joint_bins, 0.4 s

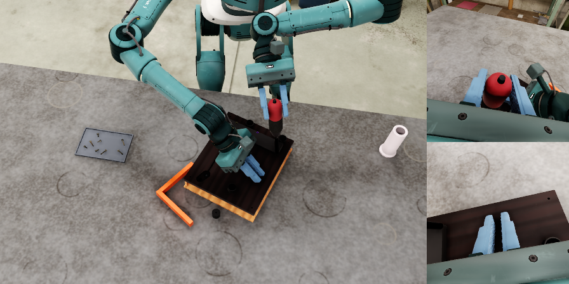R joints 85 33 -96 77 -80 37 -17, 627 -67 826, 41 57 -71, 82 -57 1, 12. L joints 106 8 -96 97 -138 87 84, 566 -32 1012, 89 4 -45, -3 -99 -15, 34. Torso joints 270. Base. Camera 1154 -239 1830, -54 6 -84, 10 100 0

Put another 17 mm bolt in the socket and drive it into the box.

128 128 128 128 128 128 128 26 128 126 128 125 129 128 125 23 128 128 128 128
